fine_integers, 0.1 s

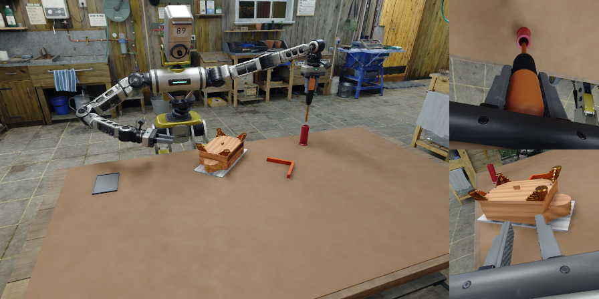R 400 -98 882, 26 95 -15, 96 -26 0, 30. L 397 617 1062, 0 0 -100, 0 -100 0, 33. Base. Camera 1610 -195 1407, -86 25 -44, 29 96 0
40010,-9803,88232,-15254,-11693,-13171,2965,39731,61730,106247,31398,8,-52,3336,0,0,0

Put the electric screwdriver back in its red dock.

39995,-9819,88230,-15240,-11683,-13182,2965,39734,61720,106243,31403,-8,40,43,6,0,0
